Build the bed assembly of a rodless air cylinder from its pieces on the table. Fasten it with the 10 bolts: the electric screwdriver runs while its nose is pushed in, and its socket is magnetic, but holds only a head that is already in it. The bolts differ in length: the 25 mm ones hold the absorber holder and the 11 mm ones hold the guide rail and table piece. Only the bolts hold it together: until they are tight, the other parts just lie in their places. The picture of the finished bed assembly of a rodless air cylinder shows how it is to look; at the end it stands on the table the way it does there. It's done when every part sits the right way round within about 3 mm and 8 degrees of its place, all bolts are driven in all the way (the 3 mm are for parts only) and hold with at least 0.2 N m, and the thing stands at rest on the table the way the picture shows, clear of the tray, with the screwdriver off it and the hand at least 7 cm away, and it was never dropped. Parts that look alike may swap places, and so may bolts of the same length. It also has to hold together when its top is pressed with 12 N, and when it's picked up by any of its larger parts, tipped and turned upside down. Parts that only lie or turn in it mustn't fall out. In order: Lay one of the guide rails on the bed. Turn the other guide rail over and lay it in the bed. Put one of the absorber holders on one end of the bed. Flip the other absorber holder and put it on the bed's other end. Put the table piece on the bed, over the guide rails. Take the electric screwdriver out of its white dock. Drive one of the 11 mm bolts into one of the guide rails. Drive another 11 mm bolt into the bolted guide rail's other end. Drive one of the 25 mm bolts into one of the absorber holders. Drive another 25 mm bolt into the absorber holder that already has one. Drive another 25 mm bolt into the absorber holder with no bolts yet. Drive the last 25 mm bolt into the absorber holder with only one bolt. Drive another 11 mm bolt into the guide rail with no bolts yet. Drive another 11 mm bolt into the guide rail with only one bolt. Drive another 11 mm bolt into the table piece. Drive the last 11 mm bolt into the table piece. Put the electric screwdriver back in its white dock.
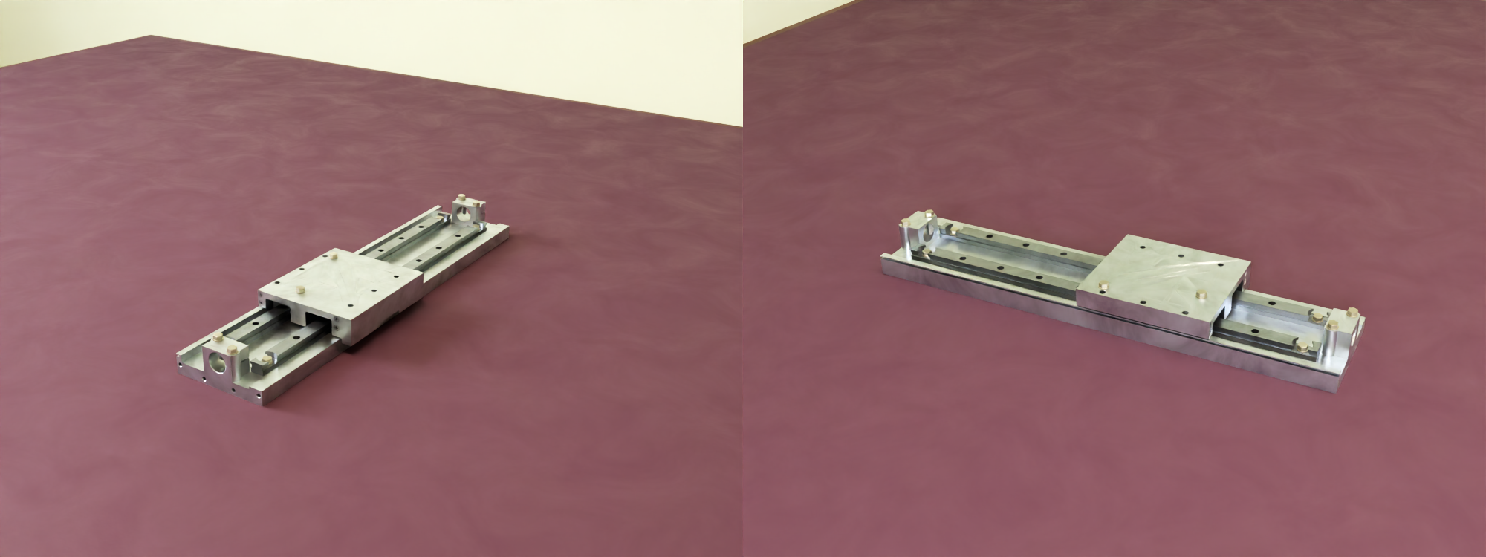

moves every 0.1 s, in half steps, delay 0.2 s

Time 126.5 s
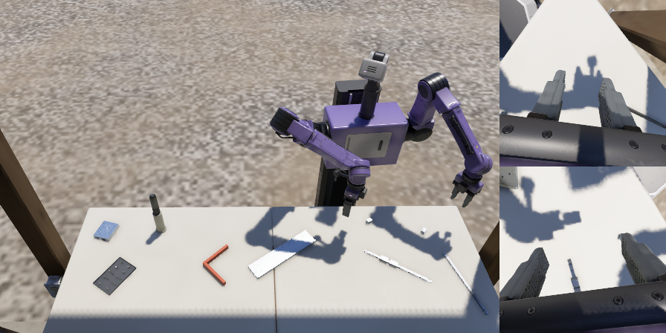C544 R596833530501600499554500584094e527746564 L709831533501600499556499417044e671728593

R500500500
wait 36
R503502497500500500460
R514506486500500500460
R530514470500500500460e531510469
R549522448500500500475
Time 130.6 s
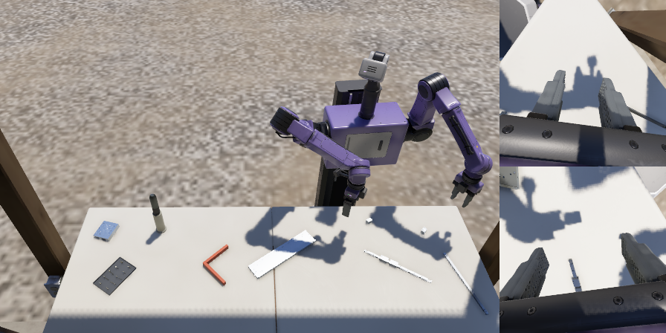C544 R596833529501600499554500584074e527746563 L709831533501600499556499417044e671728593

R566530431
R579536418
R585538412
R586540411e593546432
R589540411
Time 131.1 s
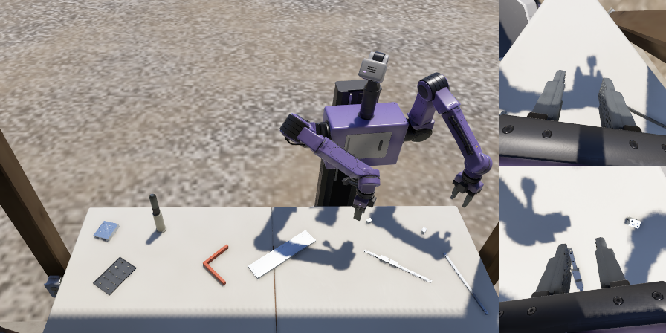C544 R607838518500600500554500584034e542750552 L709831533501600499556499417044e671729593

R589540411
R589542411
R586546414
R582552421
R571562432499498499500
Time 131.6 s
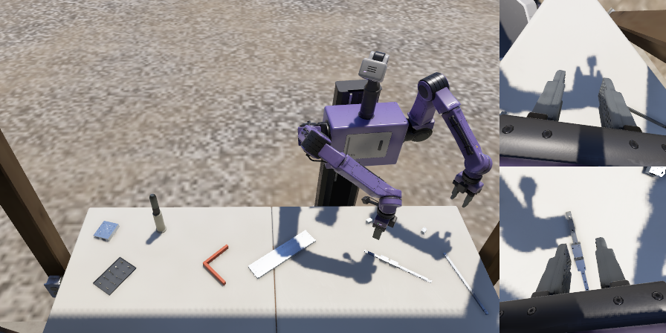C544 R624846500500600500554500584034e562762541 L709831533501600499556499417044e671728593

R558566442
R541560456
R528546469
R516528482
hold
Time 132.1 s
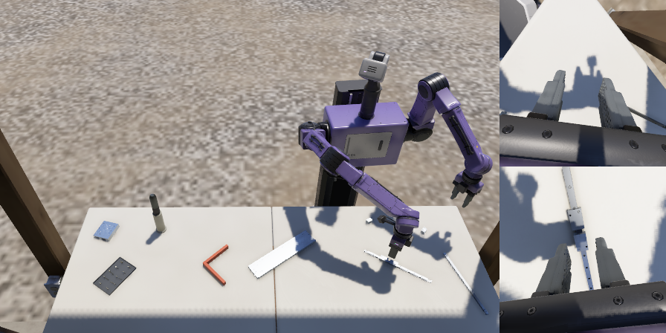C544 R637858487500600500554500584034e577777537 L709831533501600499556499417044e671728593

R503504497
hold
hold
hold
hold
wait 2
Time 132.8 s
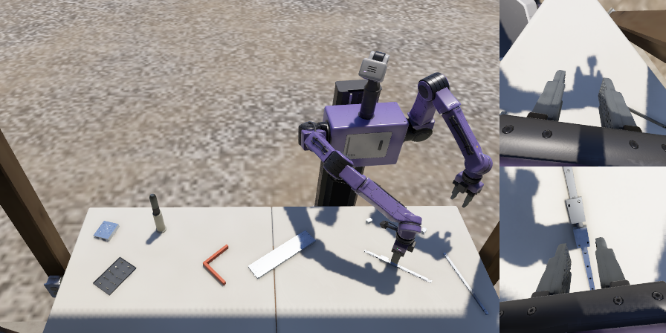C544 R638860486501600499554500584034e578778537 L709831533501600499556499417044e671728593

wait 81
R500502500
R497520500e496514496
R497542500
R497552500
R500548500
R500534500
R501522501
R501514501
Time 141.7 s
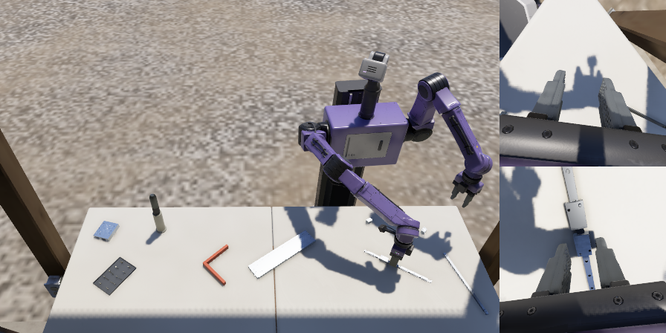C544 R638868486501600500554500584034e578783536 L709831533501600499556499417044e671729593

R500510500
hold
R500504500
hold
hold
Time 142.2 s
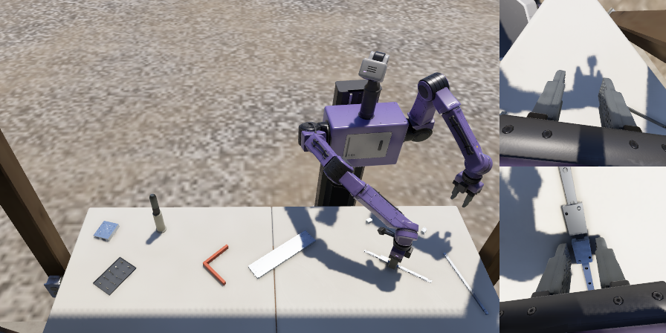C544 R638871486501600500554500584034e579784536 L709831533501600499556499417044e671729593

hold
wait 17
R500500500500500500466
hold
hold
hold
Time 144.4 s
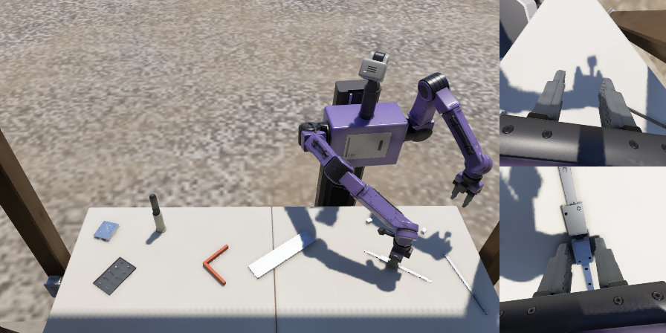C544 R638871486501600499554500584020e579784536 L709831533501600499556499417044e671729593

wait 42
R500492500
R500474500
R494452500500504500500
R479426501500512500500
R455422506500526500500e449436506
R419434507500542500500
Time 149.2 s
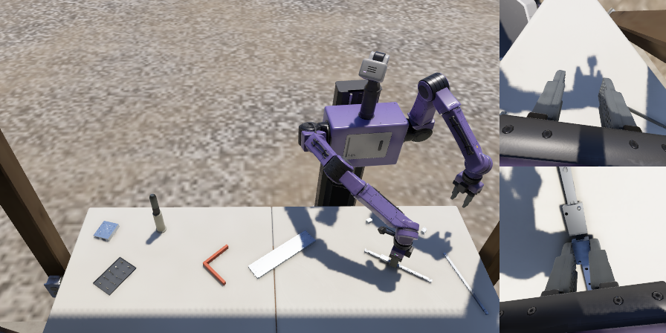C544 R638867486501600499554500584020e578781536 L709831533501600499556499417044e671729593

R391458513500558500500
R370476514500568500500
R361488517501574501500e404436523
R361492517503576500500
R361496517503576500500
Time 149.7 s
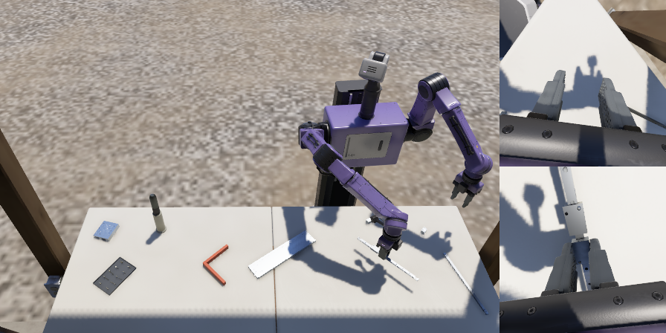C544 R620857488501600498579501562020e561766539 L709831533501600499556499417044e671729593

R361496517501576501500
R360496519501576501500e422458541
R359496520501576501500
R359496520500576500500
R360496519500576500500
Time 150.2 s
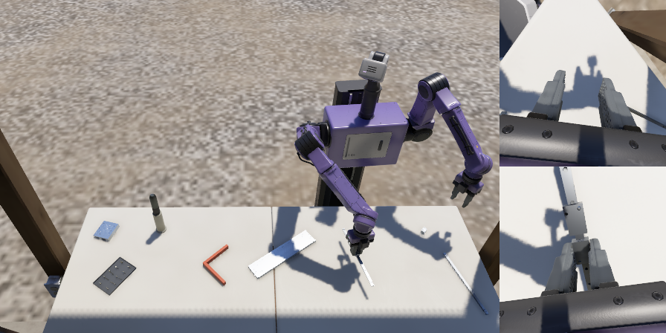C544 R593856491500600499599500514020e544756546 L709831533501600499556499417044e671729593

R361496517500576500500e438474545
R363496516501576501500
R363498516501576501500
R363496516501576501500e449484543
R363498516501574501500
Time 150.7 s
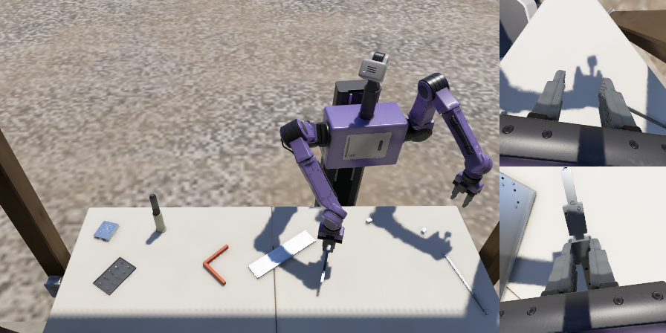C544 R565855495500600499593500462020e532751555 L709831533501600499556499417044e671729593

R366504516501572501500
R377518516500562503500
R402540513499544501500e472514509
R432556511499526501500
R458560506500512500500
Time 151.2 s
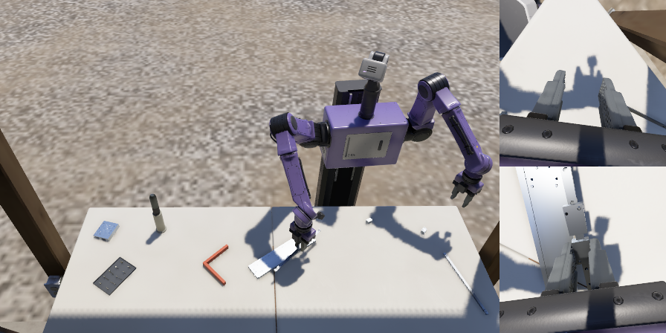C544 R539857498499600500564500423020e524750561 L708831533501600499556499417044e671728593

R475548503
R487528501
hold
hold
hold
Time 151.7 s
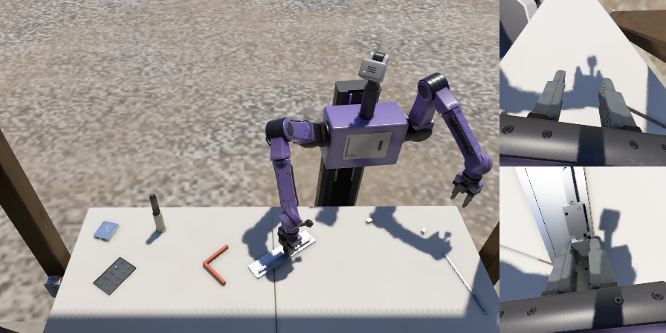C544 R532867499499600500558501418020e522754559 L709831533501600499556499417044e671729593

hold
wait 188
R500502500
R501504499
R501508499
R501506499499500499500
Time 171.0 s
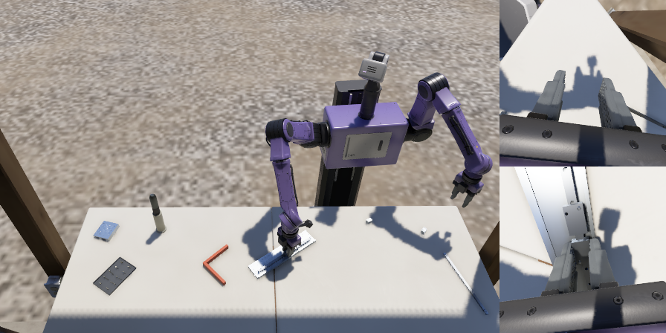C544 R532867499499600500558500418020e522755559 L709831533501600499556499417044e671729593

R500504500
R500502500
R500502500
R500504500
R500504500
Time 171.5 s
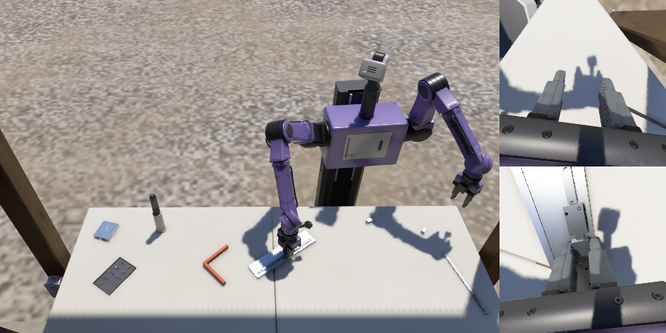C544 R532868498500600499558500418020e522755558 L709831533501600499556499417044e671729593

R500506500
hold
hold
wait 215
L494506494503508500500
L483516486508526500500
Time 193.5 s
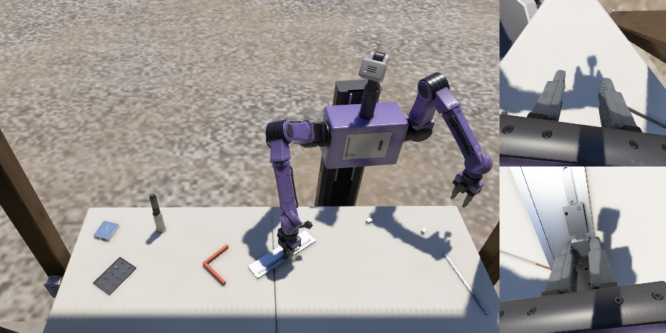C544 R532869499500600500558500418020e522755558 L709831534501600499556499417044e671729593

L467530470517552500500e528512458
L448546453525582503500e547520436
L431558436528606506500e563532416
L414568420528626511500e576548401
L402570403523638517500e585566392
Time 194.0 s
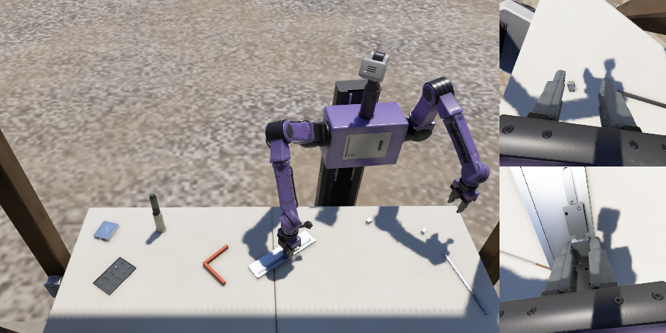C544 R532869499500600499558500418020e522755558 L702837528502599511521510403044e677731584

L398568387514644523500e593584390
L405560371504640527500e599602395
L425548360493628527500e602614406
L457536353483610525500e600624422
L497526353477590523500e596624440
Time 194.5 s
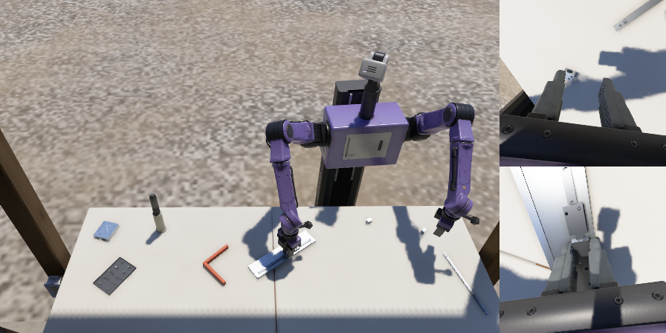C544 R532869499500600500558500418020e522755558 L683850506503598519431516429044e695748562

Re494506500 L539522364475570517500e588620457
L573520384476550510500e579610474
L592522408479532504500e566594487
L592520433483520500500e552574496
L575516459
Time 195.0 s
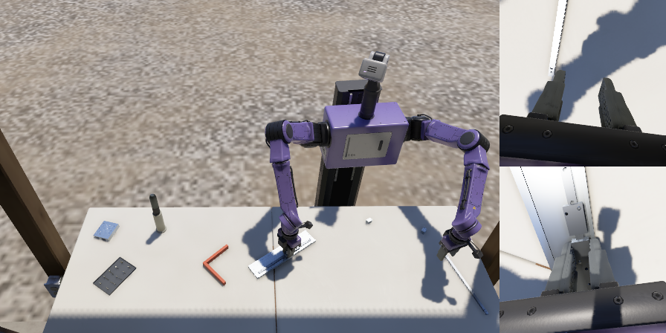C544 R532869499500600500558500418020e521756558 L689855480499600505405500470044e712772553

L547510479493506499500
L521502490
hold
hold
hold
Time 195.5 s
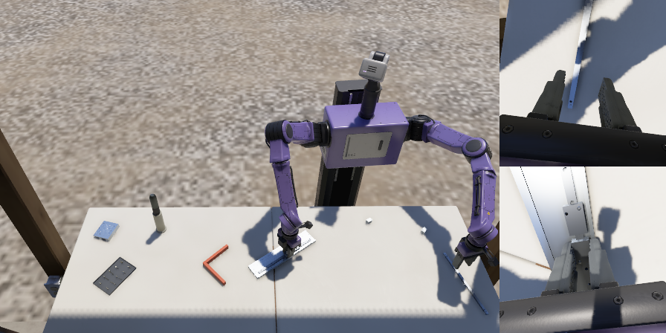C544 R532869499500600500558500418020e521756558 L699857475499600500403499475044e716778553

hold
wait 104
R500504500500502500515 L501506499500500500483
R500504500500502500508 L506528497
L511552494
R500502500 L514566491
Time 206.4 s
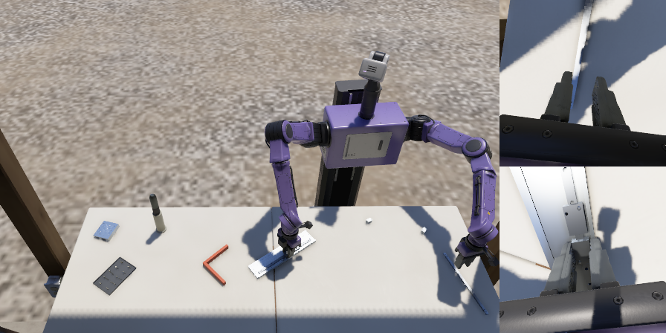C544 R532869498500600499557500418028e521756558 L699858474499600500403499475027e716778553

L514568491499500499500
L510554493499500499500
R500498500 L504542496
R500486500 L501528499
R500470500 L500520500
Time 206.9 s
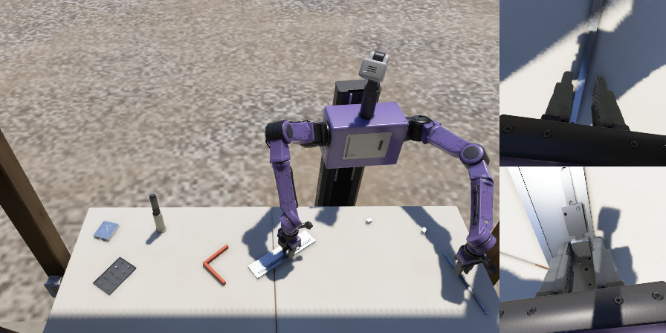C544 R532869498500600499557500418028e521756558 L702869473500600500403500475027e714785550

R501444501 L501514501
R500428503 L501508501
R500430503e496472535
R500444503 L500502500
R501468501
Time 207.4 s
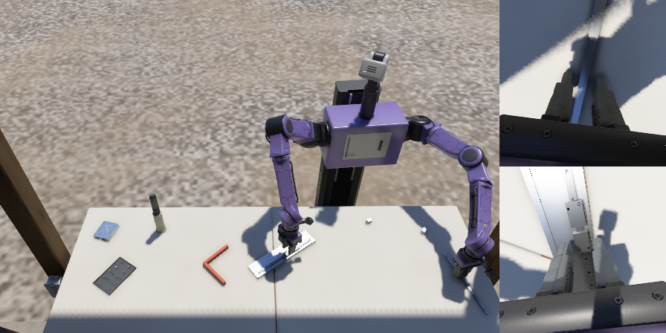C544 R532859499500600499557500418028e521751563 L702873473500600500403500475027e714786550

R500484500
hold
hold
hold
hold
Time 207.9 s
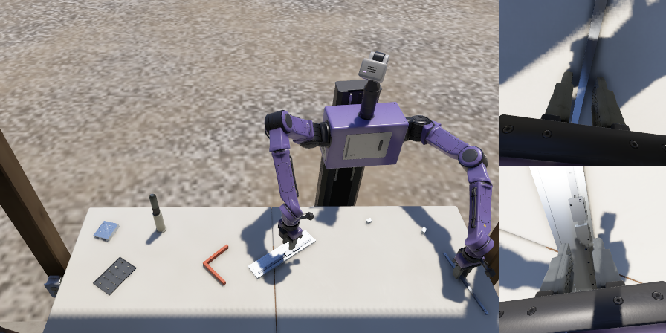C544 R532855499500600500557500418028e521749565 L702873473500600499403500475027e714786550

hold
hold
hold
hold
hold
hold
hold
hold
hold
hold
hold
hold
hold
hold
hold
hold
hold
hold
hold
L500500500500500500473
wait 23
